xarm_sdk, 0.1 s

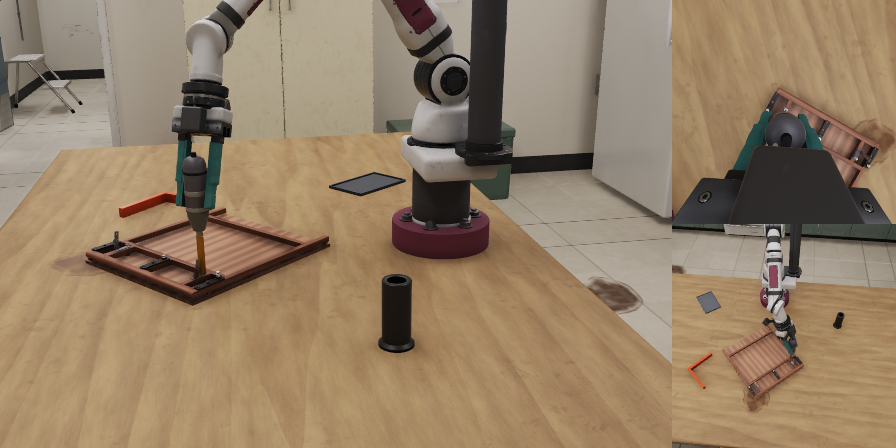R 414 127 904, 15 31 -94, 91 -42 1, 35. Camera 360 1285 1254, -13 -94 -33, -99 14 -2
arm.set_servo_cartesian([414.4, 126.8, 904.4, 179.5, -20.3, 65.6])
arm.set_gripper_position(374)

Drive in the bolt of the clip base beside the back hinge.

arm.set_servo_cartesian([414.1, 127.1, 901.6, 179.7, -20.2, 65.3])
arm.set_gripper_position(6)
